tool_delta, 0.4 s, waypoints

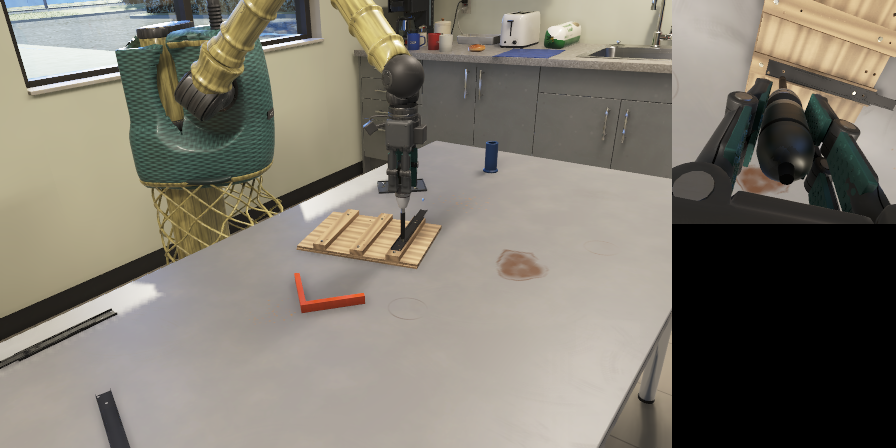R 124 428 1129, -1 100 2, 41 -1 91, 33. Base. Camera 1374, -3 42 91, 100 6 0

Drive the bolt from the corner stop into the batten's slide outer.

R507499504500499500491 B500500500
